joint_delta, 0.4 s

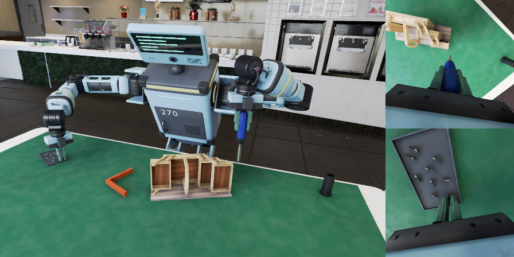R joints 123 80 -108 106 86 -74 -36, 441 -471 775, 0 0 -100, -89 46 0, 7. L joints 143 66 -81 109 109 -114 69, 432 359 1061, 0 1 -100, -37 93 1, 28. Torso joints 343. Base. Camera 1277 437 1386, -89 -27 -38, -31 95 3

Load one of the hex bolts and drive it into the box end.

R501501500500501500499502 L529393488549561548680472 T498 B500500500
